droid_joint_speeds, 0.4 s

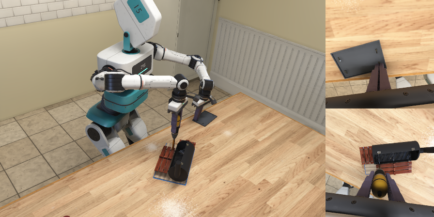R joints 125 38 -119 98 -64 81 51, 466 -198 187, 0 -1 -100, 0 -100 1, 36. L joints 73 35 -80 93 -97 98 41, 442 171 17, -16 4 -99, -30 -95 1, 2. Torso joints 279. Base. Camera 935 -1310 1094, -37 75 -55, 88 48 6

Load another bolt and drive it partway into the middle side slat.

[0.00, 0.00, 0.00, 0.00, 0.00, 0.00, 0.00, 0.80, 0.09, -0.03, 0.02, 0.02, 0.05, 0.09, -0.10, 1.00, 0.000, 0.000, 0.000, 0.000]
